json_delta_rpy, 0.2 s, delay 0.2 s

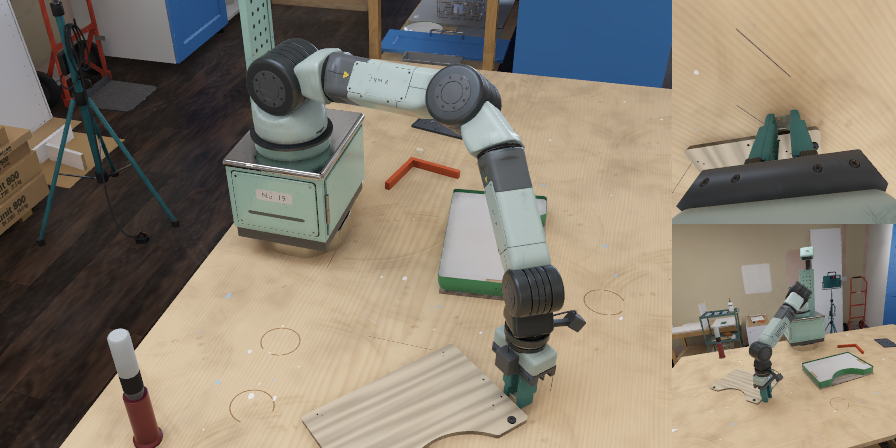R 511 -341 772, 0 0 -100, 77 -64 0, 20. Camera 557 -1236 1749, -30 76 -58, 94 34 -5

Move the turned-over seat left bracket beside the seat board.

{"arm": {"grip": 0.34}}
